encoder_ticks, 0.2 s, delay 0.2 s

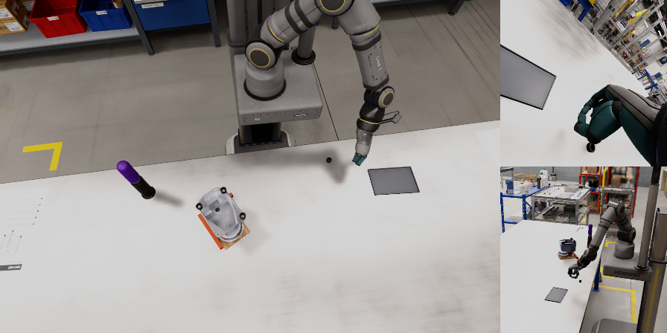R joints -65 34 -6 116 -56 42 132, 346 277 59, 0 1 -100, 90 -43 0, 0, tips 15 35 89, 16 46 91, 6 37 56. Torso joints 537. Base. Camera 757 -80 870, -46 0 -89, 9 100 -4
1312,2430,1977,3368,1414,2522,3549,0,15,35,89,16,46,91,6,37,56,537,0,0,2048

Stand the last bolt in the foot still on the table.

1307,2395,1966,3518,1422,2519,3734,0,15,36,89,16,44,90,6,37,56,537,0,0,2048
